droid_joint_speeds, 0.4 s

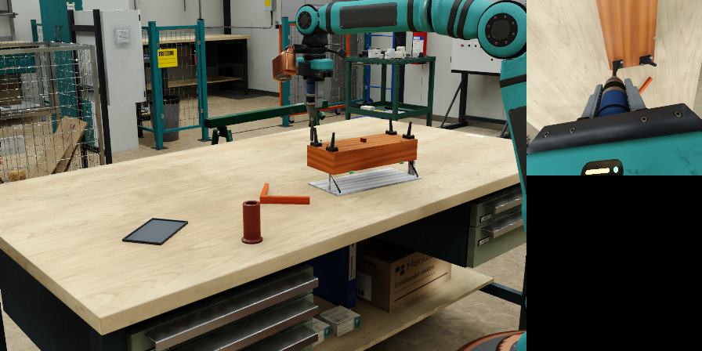R joints -10 12 81 1 87 -80, 767 133 241, 0 2 -100, -100 0 0, 37. Camera -587 1229 505, 80 -54 -26, -57 -82 -2

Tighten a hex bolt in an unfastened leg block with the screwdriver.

[0.00, 0.00, 0.00, 0.00, 0.00, 0.00, 0.76]
